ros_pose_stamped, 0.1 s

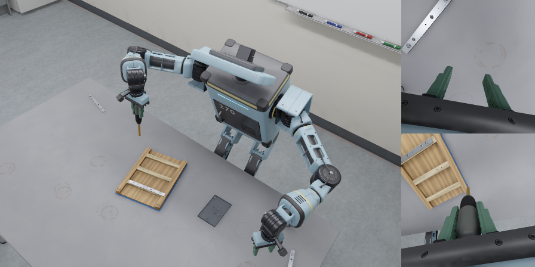R 430 -345 1047, 0 0 -100, 1 -100 0, 31. L 561 446 862, 0 0 -100, 78 -63 0, 56. Base. Camera 1347 605 2212, -60 -39 -70, -60 80 7
right_pose: {position: {x: 0.4299, y: -0.3445, z: 1.0465}, orientation: {x: -1.000, y: -0.003, z: 0.002, w: 0.002}}
right_gripper: {position: 0.0306}
left_pose: {position: {x: 0.5607, y: 0.4458, z: 0.8621}, orientation: {x: 0.903, y: 0.430, z: -0.002, w: 0.002}}
left_gripper: {position: 0.0563}
base: {forward: 0.0000, left: 0.0000, turn_left: 0.000}

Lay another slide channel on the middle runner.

right_pose: {position: {x: 0.4296, y: -0.3443, z: 1.0474}, orientation: {x: -1.000, y: -0.003, z: 0.001, w: 0.002}}
right_gripper: {position: 0.0000}
left_pose: {position: {x: 0.5508, y: 0.4971, z: 0.8607}, orientation: {x: 0.945, y: 0.327, z: -0.002, w: 0.001}}
left_gripper: {position: 0.0588}
base: {forward: 0.0000, left: 0.0002, turn_left: 0.000}
